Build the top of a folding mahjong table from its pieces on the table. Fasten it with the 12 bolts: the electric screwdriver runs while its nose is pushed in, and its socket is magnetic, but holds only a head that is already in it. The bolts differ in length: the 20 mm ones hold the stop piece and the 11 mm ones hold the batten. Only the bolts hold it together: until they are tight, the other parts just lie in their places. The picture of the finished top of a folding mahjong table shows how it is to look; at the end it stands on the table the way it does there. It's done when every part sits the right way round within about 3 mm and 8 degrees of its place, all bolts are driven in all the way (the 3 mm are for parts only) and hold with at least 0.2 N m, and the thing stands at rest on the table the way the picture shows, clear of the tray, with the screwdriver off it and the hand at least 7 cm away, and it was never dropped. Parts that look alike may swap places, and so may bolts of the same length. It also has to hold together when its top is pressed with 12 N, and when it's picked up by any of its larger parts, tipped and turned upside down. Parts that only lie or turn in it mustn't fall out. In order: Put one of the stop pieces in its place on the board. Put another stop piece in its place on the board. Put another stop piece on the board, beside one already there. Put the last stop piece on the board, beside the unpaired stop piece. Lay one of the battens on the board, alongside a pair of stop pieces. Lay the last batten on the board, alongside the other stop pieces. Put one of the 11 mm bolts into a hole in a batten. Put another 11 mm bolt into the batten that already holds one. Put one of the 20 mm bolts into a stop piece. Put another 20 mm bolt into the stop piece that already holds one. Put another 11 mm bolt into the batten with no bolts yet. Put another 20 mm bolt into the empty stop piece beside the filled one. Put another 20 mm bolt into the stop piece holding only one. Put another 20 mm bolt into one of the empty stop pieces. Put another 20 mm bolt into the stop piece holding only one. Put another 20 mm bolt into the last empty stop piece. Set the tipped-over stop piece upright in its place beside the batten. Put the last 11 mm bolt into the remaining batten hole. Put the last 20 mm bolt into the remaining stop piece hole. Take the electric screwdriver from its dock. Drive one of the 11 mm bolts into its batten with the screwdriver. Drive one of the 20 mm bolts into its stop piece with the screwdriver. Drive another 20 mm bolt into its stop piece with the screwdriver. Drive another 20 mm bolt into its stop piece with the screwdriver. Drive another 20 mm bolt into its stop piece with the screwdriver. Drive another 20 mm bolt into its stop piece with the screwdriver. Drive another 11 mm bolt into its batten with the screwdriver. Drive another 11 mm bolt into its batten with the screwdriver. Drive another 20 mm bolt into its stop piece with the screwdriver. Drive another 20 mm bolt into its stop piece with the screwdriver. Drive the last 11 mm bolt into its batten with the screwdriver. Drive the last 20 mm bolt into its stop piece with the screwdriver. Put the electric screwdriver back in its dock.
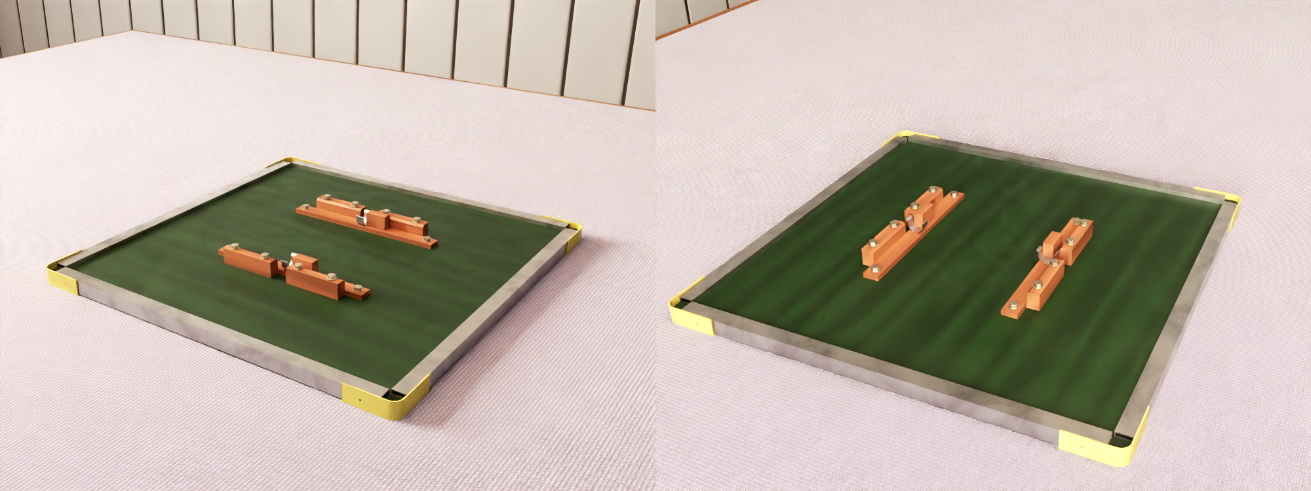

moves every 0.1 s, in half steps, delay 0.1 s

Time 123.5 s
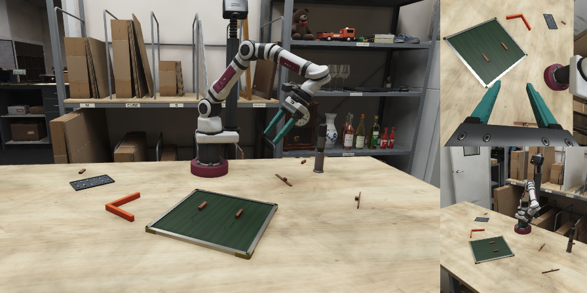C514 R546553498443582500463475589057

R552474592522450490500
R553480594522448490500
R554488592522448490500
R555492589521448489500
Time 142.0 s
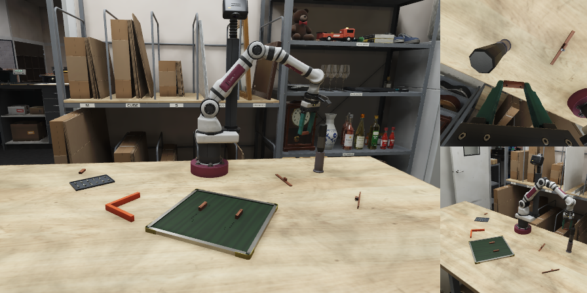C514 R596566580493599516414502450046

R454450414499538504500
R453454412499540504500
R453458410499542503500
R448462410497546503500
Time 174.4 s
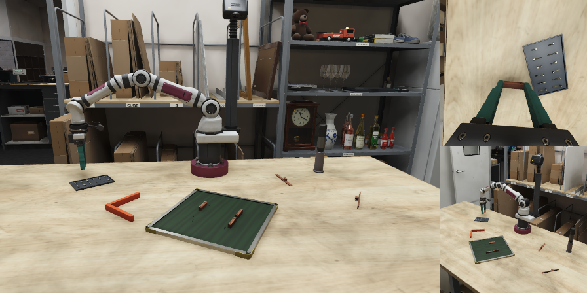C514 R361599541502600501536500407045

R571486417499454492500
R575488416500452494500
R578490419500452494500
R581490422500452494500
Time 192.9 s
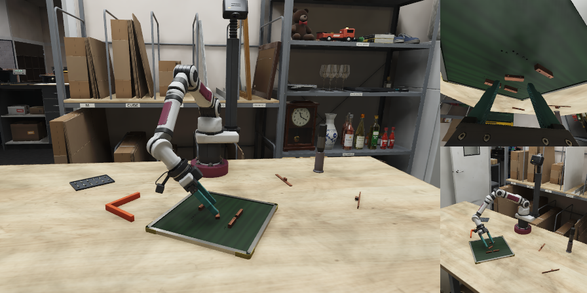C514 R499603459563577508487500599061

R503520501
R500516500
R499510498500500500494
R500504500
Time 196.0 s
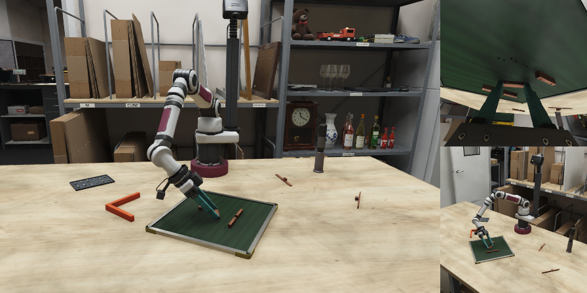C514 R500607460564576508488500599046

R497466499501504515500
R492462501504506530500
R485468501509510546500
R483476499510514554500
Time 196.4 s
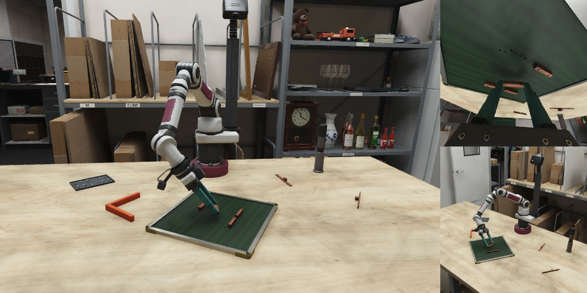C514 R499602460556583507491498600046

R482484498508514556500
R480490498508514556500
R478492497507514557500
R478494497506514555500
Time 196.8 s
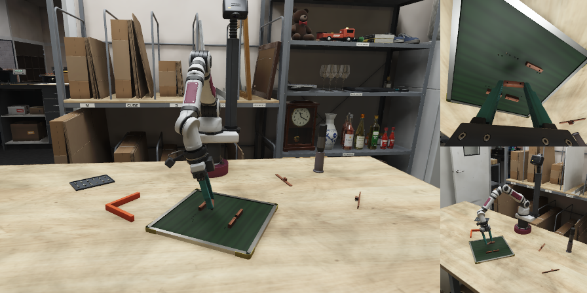C514 R495598460522597509503490599046

R480498496508514556500
R478500497508514556500
R478502497507514557500
R478506497507514557500
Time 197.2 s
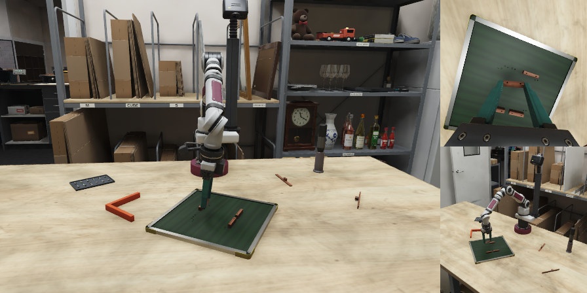C514 R491597459485598514518488598046

R480508496507514557500
R480512498507514557500
R480518498507514557500
R483524499507512551500
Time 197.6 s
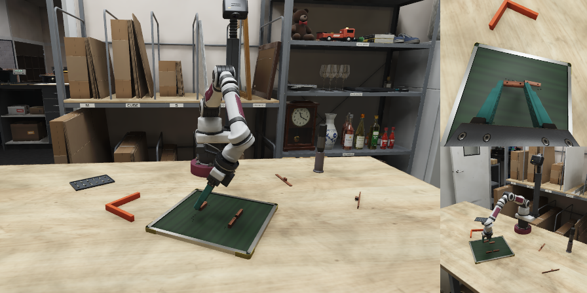C514 R487598458450584522531493595046

R487528500505510540500
R494520500504504524500
hold
hold
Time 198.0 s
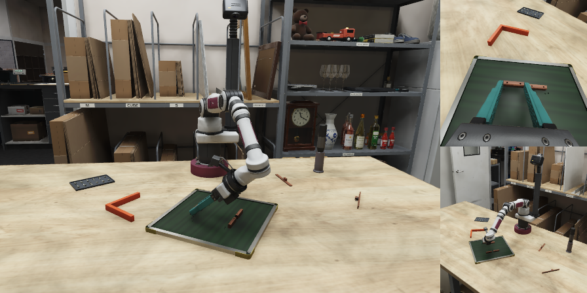C514 R485603458431566530539500592046

hold
hold
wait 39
R498504501
R496508501501502502500
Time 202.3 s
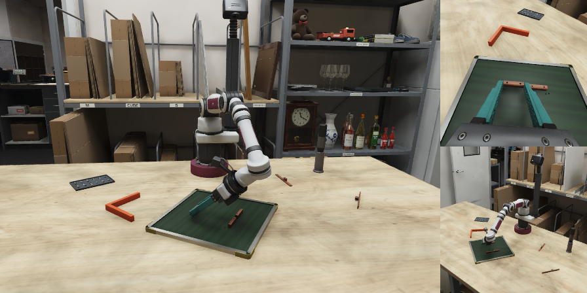C514 R485603458430565529539500592046

R494512502
R496512501
R500510500
R500508500
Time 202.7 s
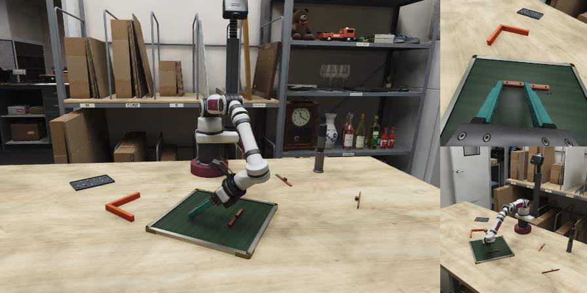C514 R484605458430565530539500592046

R500506500
R500508500
hold
hold
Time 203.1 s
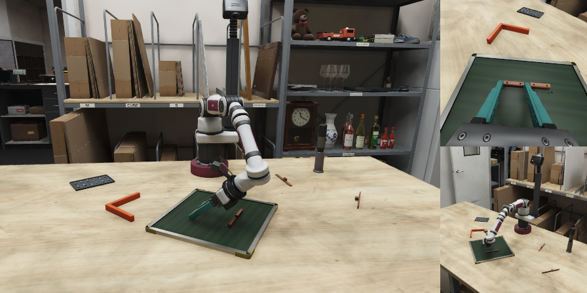C514 R484606458430564530540500592046

hold
hold
R500504500
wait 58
R500504500499500498514
R500504500499500498505
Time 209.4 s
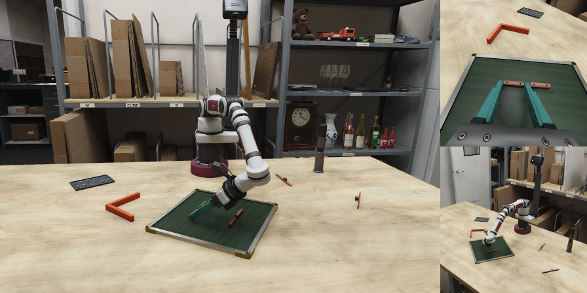C514 R484607458430564530540500592046

hold
hold
R500490500
R503472501499498498500
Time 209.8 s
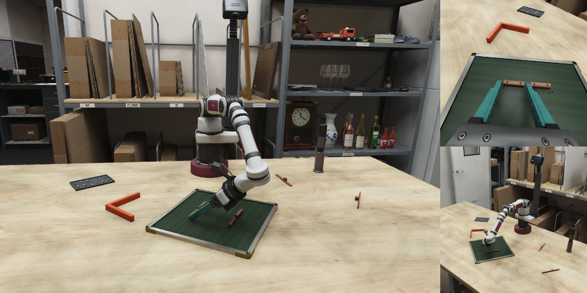C514 R484607458430565530540500592051

R518460509500496494500
R547462520501492489500
R573468535499488485500
R589476544498486482500
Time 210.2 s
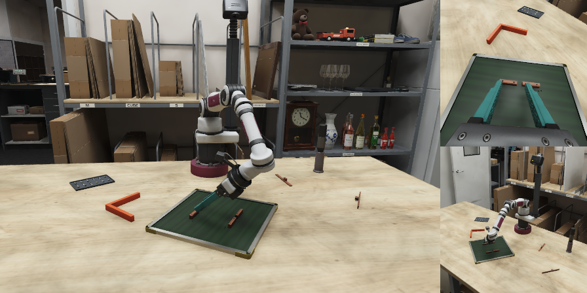C514 R490600461432569527535498594051

R596480554499488479500
R598484560501488478500
R596488565502488480503
R591492569499488479500
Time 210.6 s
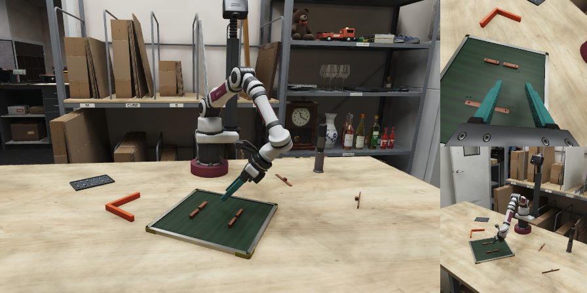C514 R510596472440578519525496597051

R588492572499488479496
R587494576501488478500
R586496579501486478500
R583498582501486477500
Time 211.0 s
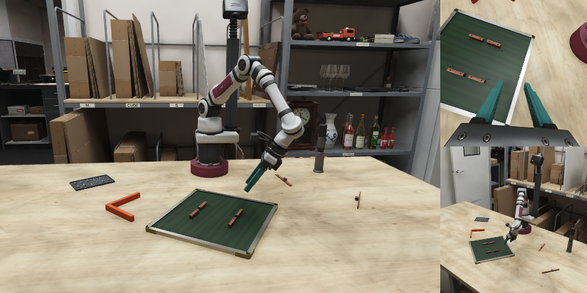C514 R527594487450585513515494599047

R581498584501486477500
R578500588502486476500
R574500589502484476500
R569502591502484474503
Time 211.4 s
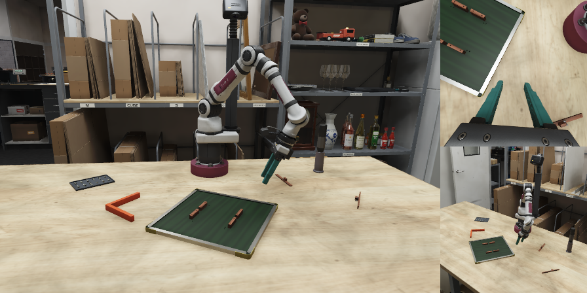C514 R544594504462592507502493600047

R565504592500484475500
R564506595502484474500
R560506596502484474496
R554508592502484474500
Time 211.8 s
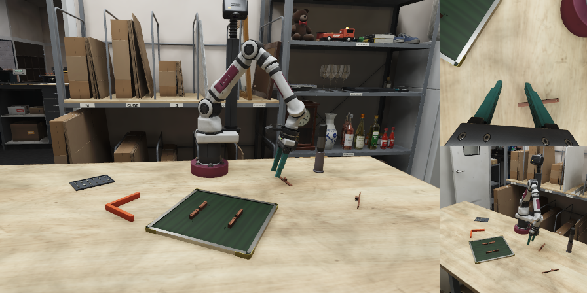C514 R557595523478597502489495599050

R547510583501484477500
R539512573501486478500
R531514561502488480500
R522518545502490482500
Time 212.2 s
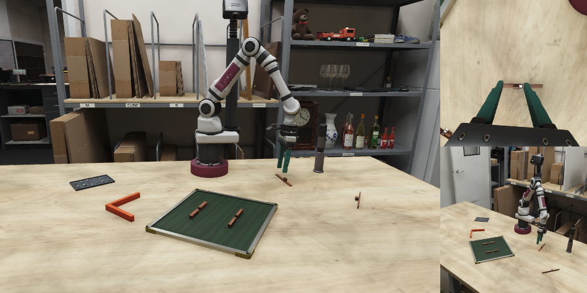C514 R566597539493600499478499598045

R514516529502492487500
hold
hold
hold
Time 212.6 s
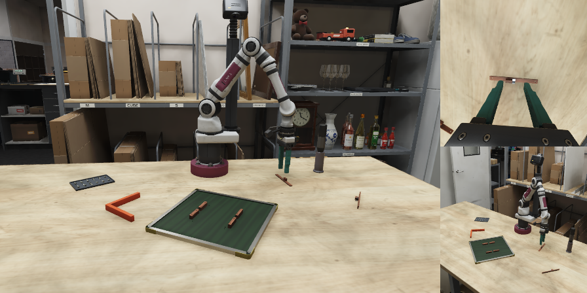C514 R568600544500600500474500597045

hold
hold
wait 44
R500502500
R501512496
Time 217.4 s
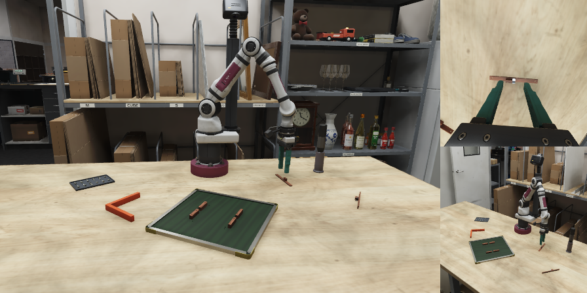C514 R568600544500600500474500597045

R501524491
R502532489501498502500
R501536491
R501532496
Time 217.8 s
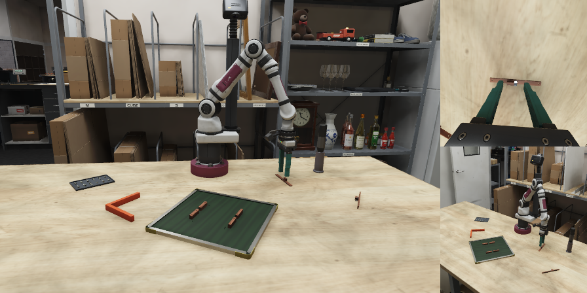C514 R568604542499600500473500596045

R502522499500500500500
R500512500
hold
hold
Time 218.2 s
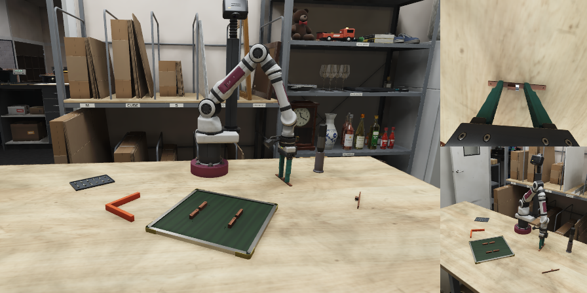C514 R568609542499600501473499596045

R500500500500500500494
hold
hold
R500500500500500500494
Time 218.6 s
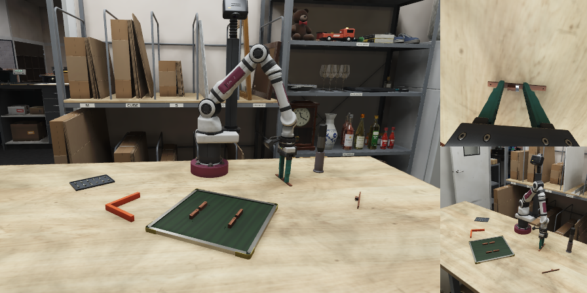C514 R568609542499600501473499596039

hold
R500500500500500500494
hold
R500500500500500500494
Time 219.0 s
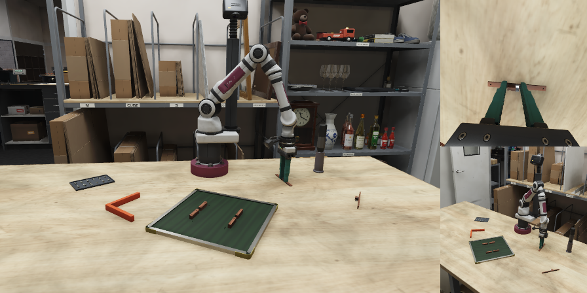C514 R568609542499600501473499596029

hold
R500500500500500500494
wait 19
R500496500
R499480496499506498500
R496464493499516496500
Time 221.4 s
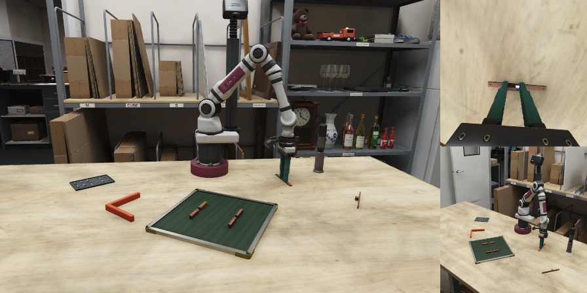C514 R568609542499600501473499596025

R489460480499534496500
R483466468499548498500
R478474459499554498500
R475478458500556500500
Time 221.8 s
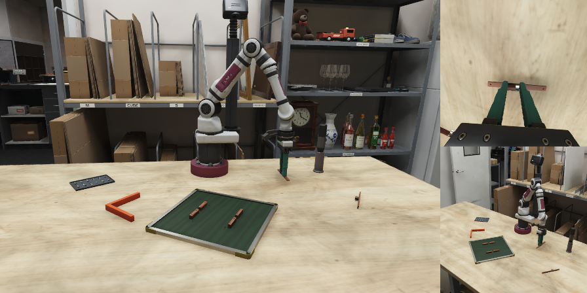C514 R566602538502600500494500600025

R473482456500556500500
R472486455500558500500
R470490455500558500500
R470490455498556501500
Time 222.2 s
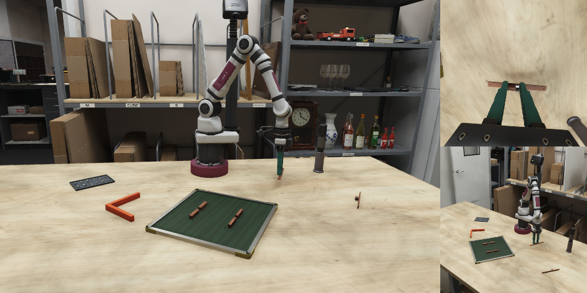C514 R561598529503600500534499594025

R470490455499556503500
R470492455501556502500
R468494454500556500500
R466494455500556500500
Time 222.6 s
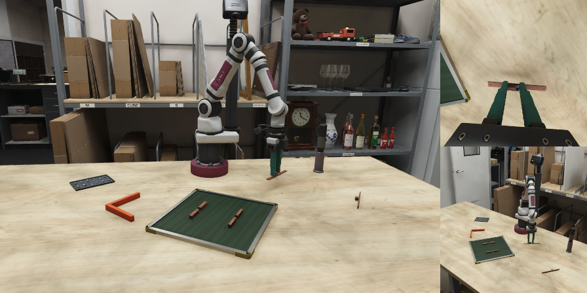C514 R555596520502600500568499573025

R464496457499558503500
R464496457499558503500
R464498457500556500500
R464498455500556500500
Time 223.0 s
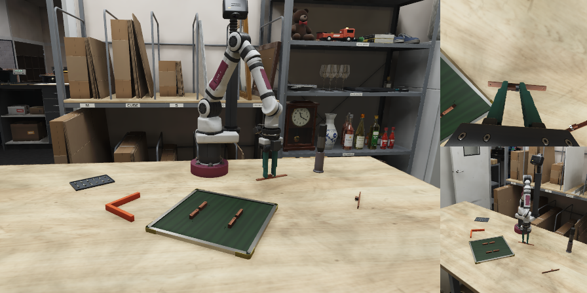C514 R548595511502600499592499540025

R464498455501556502500
R462498456499556503500
R460500457498558501500
R458500457498558501500
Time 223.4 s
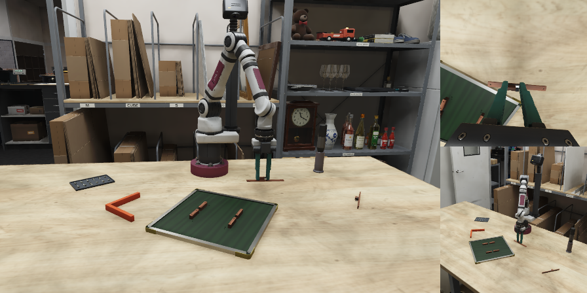C514 R540594502502600499600498501025

R458500457500556500500
R459502459500556500500
R457502460501556502500
R454502458499556503500
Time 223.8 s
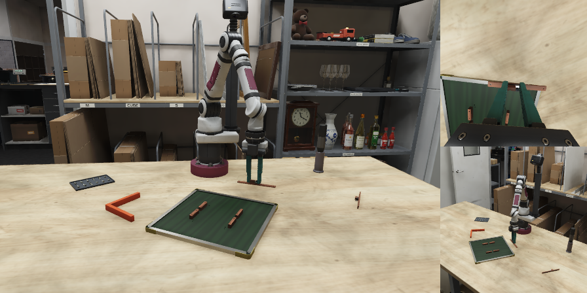C514 R532594493502600499592498461025

R452502459498556501500
R451504460498556501500
R451504462500556500500
R451506462498556501500
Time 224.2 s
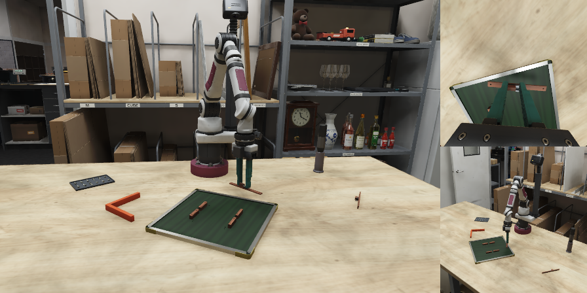C514 R522595485502600499569498428025

R449506462499558503500
R447508461499558503500
R445508464500556500500
R445510464500556500500
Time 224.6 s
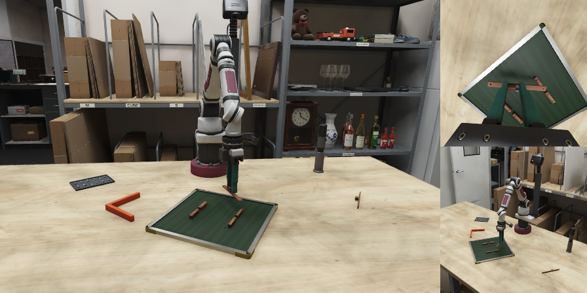C514 R511596477501600498535498406025

R444510466498556501500
R445514468498556501500
R445516470500556500500
R449520473501554502500
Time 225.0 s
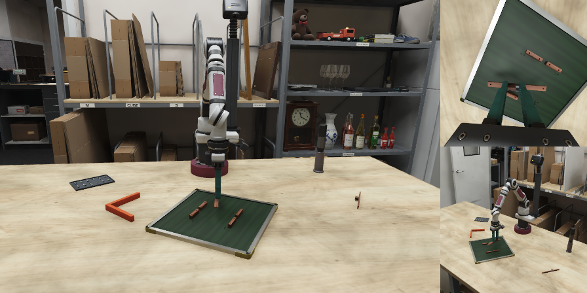C514 R500598470501600498496498400025

R459522478501546502500
R472522486503536501500
R485516492503520501500
hold
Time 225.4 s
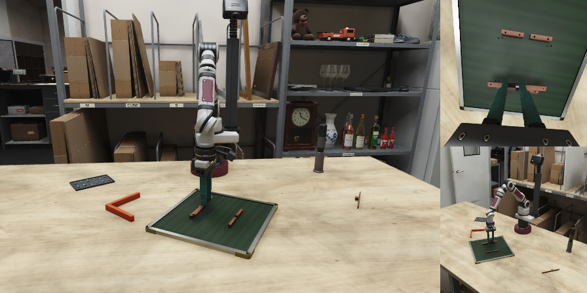C514 R491602466501600500463500407025

hold
hold
hold
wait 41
R502504499
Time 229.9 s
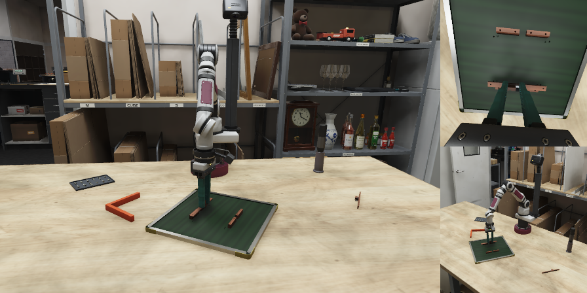C514 R490603466500600500461500408025

R503508497
R503510497
R500510500497500499500
R498510501
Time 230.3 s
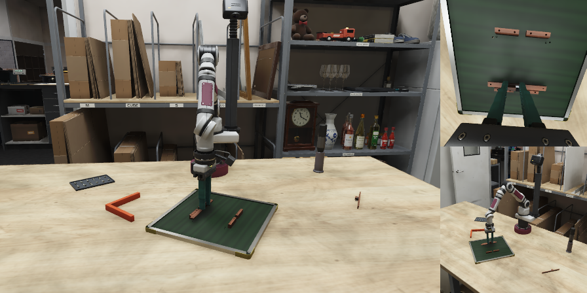C514 R491604465500600500461500408025

R496508501
R496506501
R498506501
R500506500
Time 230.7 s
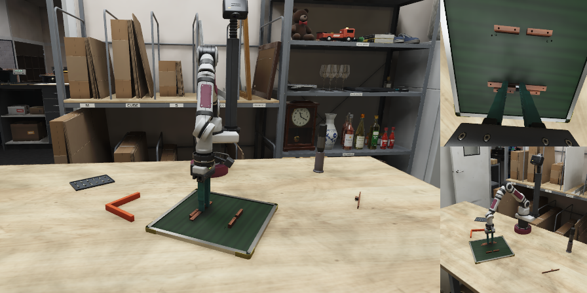C514 R490606466501600499461499408025

R500506500
R500506500
R500506500
hold
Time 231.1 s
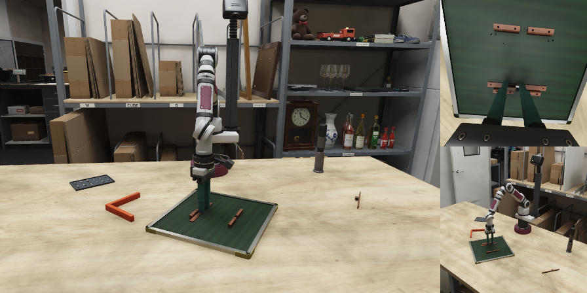C514 R490607466500600499461499408025

R500504500
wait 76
R500504500502500499514
R500504500502500499506
hold
hold
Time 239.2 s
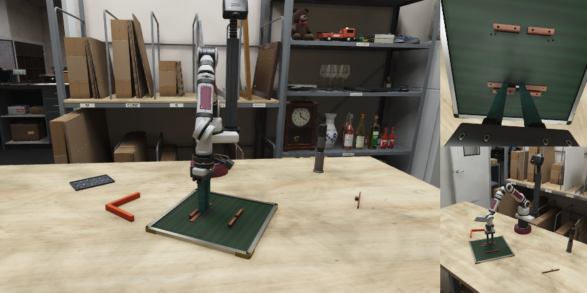C514 R490607466500600499461500408026

R502492499500498500500
R504476499498494501500
R514464497498484501500
R532462495497466503500
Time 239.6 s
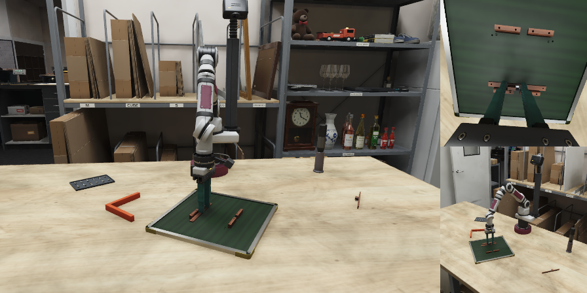C514 R491606466500600499462499407031

R551470493495450504500
R561478492492444503500
R567482492492444503500
R572486495494444502500
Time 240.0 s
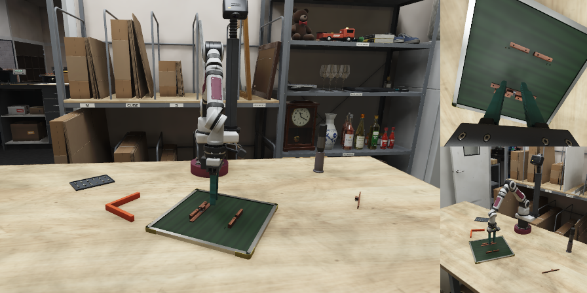C514 R500599464499600495492495400031

R577488495494444502505
R579490497494444502500
R582492498494444502500
R585494501494444502500
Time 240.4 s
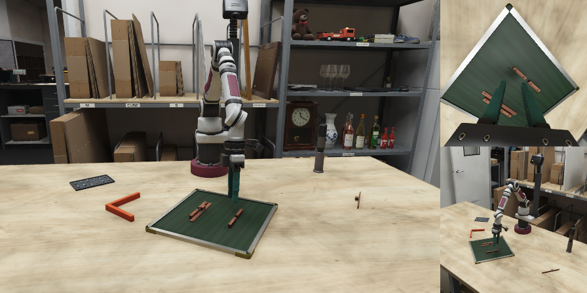C514 R515596463499600490532491406036

R587494502494444500504
R590494503494444500500
R592494505494444500503
R591496507494444502500
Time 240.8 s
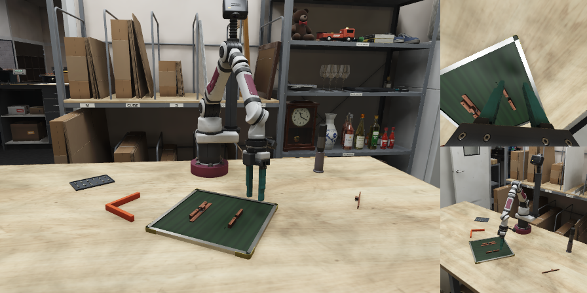C514 R533595463502599486566489426040

R592498511494444500500
R596500514494444500500
R601500517492444501500
R602502520492444503500
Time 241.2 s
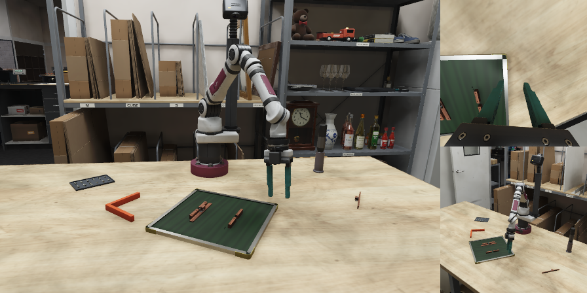C514 R552594466506598483590488458043

R603502522494444502505
R602502527494444500500
R603502529494444500500
R602502533494444500497
